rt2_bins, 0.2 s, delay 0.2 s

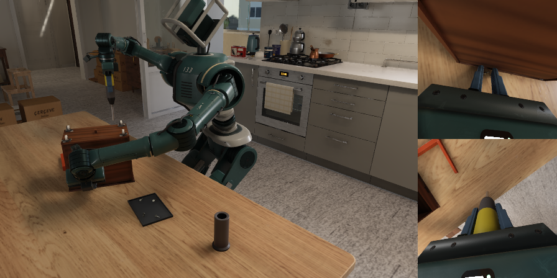R 387 -217 255, 1 -1 -100, -18 -98 0, 37. L 565 211 21, -11 -66 -75, -99 15 1, 18. Base. Camera 632 1227 577, -43 -82 -38, -89 46 1

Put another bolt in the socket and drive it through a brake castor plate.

0 128 128 128 128 128 128 253 129 129 126 128 128 128 213 128 128 128
